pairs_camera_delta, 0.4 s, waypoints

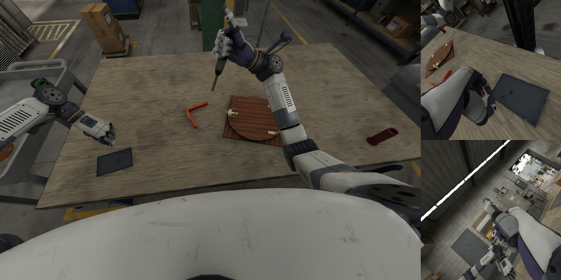R 9 -278 394, -77 34 -54, -50 -85 16, 0, tips 68 94 80, 22 35 64, 5 32 59, -11 29 55, -27 35 67. L -427 19 590, -4 58 81, -97 -23 12, 0, tips 17 -38 106, 19 -56 108, 6 -43 74, -9 -40 66, -22 -39 59. Base. Camera 604, 0 -50 -87

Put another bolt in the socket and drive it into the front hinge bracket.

R: position x=-34 y=+4 z=-33 rotation rx=+0.2 ry=-6.7 rz=-0.7 thumb thumb_x=-4 thumb_y=+2 thumb_z=+0 index index_x=+0 index_y=+1 index_z=-3 middle middle_x=-1 middle_y=+4 middle_z=-2 ring ring_x=+0 ring_y=+3 ring_z=-4 little little_x=+0 little_y=+1 little_z=-3 | L: position x=+4 y=+22 z=-1 rotation rx=-6.0 ry=-12.1 rz=-24.5 thumb thumb_x=+0 thumb_y=+0 thumb_z=+0 index index_x=+0 index_y=+0 index_z=+0 middle middle_x=+0 middle_y=+0 middle_z=+0 ring ring_x=+0 ring_y=+0 ring_z=+0 little little_x=+0 little_y=+0 little_z=+0 | base forward=+0 left=+0 turn_left=+0.0
